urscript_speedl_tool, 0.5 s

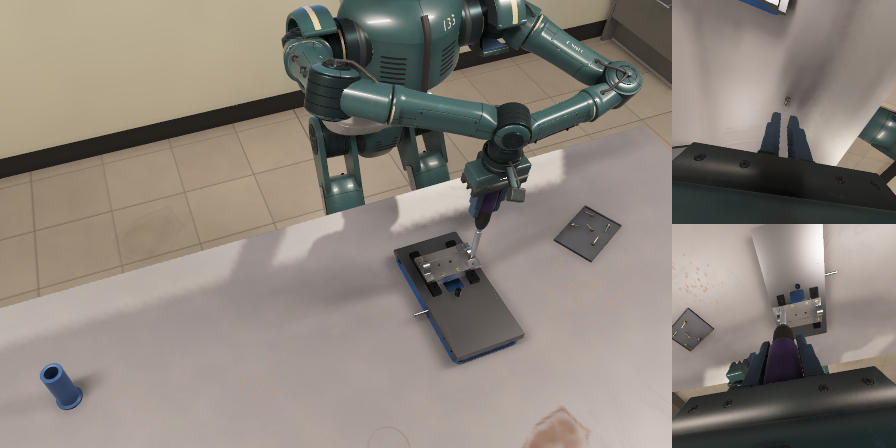R 280 850 794, -3 100 7, -93 0 -36, 35. L 358 1048 986, -1 100 0, -44 0 90, 11. Base. Camera 1091, 0 75 66, 100 0 0

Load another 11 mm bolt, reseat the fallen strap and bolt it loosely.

speedl(in_tool([0.006, -0.013, 0.035, 0.00, 0.00, 0.00]), a=5) # right
rq_move(255) # right
speedl(in_tool([-0.004, 0.001, 0.015, 0.00, 0.00, 0.03]), a=5) # left
rq_move(229) # left
set_base([0.000, 0.000, 0.000])
